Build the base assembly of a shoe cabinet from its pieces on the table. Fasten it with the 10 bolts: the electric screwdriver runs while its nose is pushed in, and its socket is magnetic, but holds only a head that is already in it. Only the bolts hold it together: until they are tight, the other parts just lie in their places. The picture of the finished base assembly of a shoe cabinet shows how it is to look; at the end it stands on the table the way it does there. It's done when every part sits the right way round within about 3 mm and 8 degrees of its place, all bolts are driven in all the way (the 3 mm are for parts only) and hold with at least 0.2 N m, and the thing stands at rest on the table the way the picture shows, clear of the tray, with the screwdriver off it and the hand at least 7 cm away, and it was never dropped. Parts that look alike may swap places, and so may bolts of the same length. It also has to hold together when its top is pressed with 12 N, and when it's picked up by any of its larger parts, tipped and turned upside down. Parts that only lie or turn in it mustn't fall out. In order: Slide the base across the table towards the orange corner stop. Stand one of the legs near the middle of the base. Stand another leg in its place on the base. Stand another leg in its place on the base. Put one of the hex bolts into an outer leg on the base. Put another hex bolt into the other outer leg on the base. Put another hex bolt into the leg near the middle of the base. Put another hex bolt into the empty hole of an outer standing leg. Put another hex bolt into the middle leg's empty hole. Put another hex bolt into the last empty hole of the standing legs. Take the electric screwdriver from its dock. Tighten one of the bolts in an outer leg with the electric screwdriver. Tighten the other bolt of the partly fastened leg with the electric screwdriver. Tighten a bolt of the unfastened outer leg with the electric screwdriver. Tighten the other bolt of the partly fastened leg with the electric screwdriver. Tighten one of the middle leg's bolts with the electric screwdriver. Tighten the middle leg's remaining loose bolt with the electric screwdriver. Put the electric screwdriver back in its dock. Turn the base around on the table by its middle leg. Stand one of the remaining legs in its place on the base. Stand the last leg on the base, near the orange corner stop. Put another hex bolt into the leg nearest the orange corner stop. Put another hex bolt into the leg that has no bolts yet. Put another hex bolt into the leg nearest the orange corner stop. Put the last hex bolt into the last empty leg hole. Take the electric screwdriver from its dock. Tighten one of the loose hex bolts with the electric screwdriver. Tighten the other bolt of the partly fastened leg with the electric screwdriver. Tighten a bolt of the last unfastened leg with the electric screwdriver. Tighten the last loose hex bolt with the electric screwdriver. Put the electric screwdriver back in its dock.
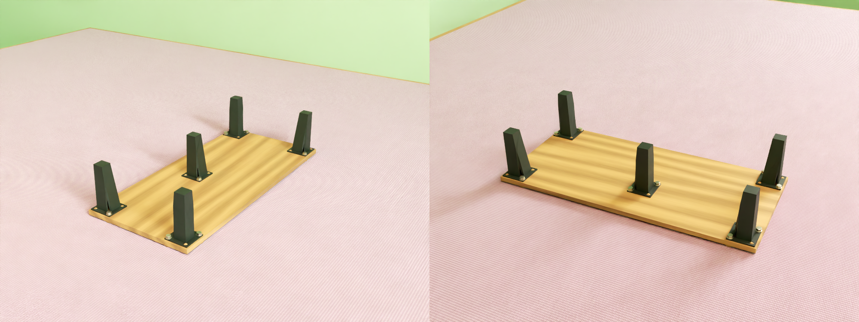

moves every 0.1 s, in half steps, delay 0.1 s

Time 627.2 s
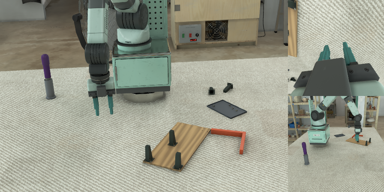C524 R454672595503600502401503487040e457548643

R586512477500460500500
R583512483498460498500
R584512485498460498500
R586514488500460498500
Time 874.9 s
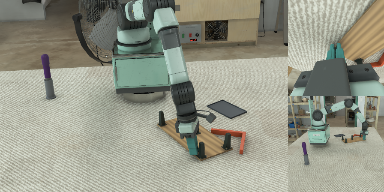C524 R531701569517598495530500595007e505582624

R500506500
R500504500
R500504500
R500504500
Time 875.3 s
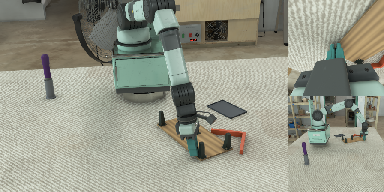C524 R532703569517598495530500595007e505583623

R500506500
hold
R498504500
hold
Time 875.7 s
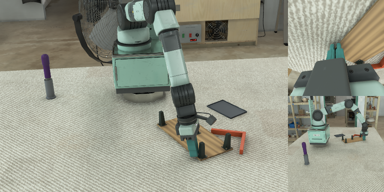C524 R531703569517598495530500595007e505584623

hold
R500500500
hold
hold
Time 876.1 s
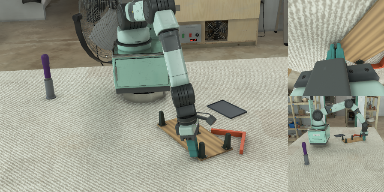C524 R531703569517598495530500595007e505584623

hold
hold
hold
hold
